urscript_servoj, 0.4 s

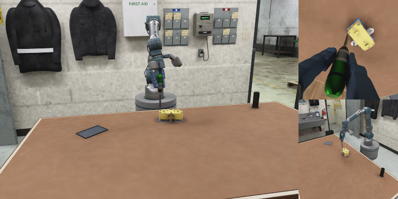R joints -21 5 110 12 48 -34, 488 217 221, 21 24 -95, -75 66 1, 30. Torso joints 17. Base. Camera 1818 651 550, -89 -35 -28, -36 93 -2
servoj([-0.3696, 0.0915, 1.9241, 0.2032, 0.8407, -0.5907])
rq_move(171)
set_torso([0.017])
set_base([0.000, 0.000, 0.0000])

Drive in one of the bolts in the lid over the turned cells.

servoj([-0.3721, 0.0920, 1.9304, 0.2019, 0.8329, -0.5909])
rq_move(254)
